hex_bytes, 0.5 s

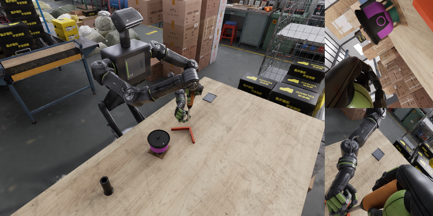R 150 588 785, -1 100 1, 44 -1 90, 28, tips 15 24 124, 24 67 125, 6 67 125, -10 43 56, -21 41 51. L 149 746 775, 61 14 -78, 79 2 61, 0, tips 18 -39 107, 20 -51 108, 7 -45 64, -10 -42 58, -21 -41 52. Base. Camera 884, -1 64 77, 100 1 0

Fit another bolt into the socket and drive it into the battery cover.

80C7D480B8068066D2DD0800800800800800800800800800800800800800800800800800800800800800FFF800800800800800800800800800800800800800800800800800800
